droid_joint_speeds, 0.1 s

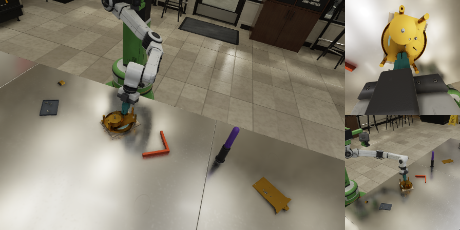R joints -69 72 78 61 -76 -81 19, 862 329 78, 19 -10 -98, -15 -99 7, 1. Torso joints 364. Base. Camera 1609 657 846, -73 -8 -68, -27 95 17

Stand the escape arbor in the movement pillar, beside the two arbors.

[0.30, 0.17, 0.09, -0.32, 0.05, -0.25, 0.23, 1.00, 0.000, 0.000, 0.000, 0.00]
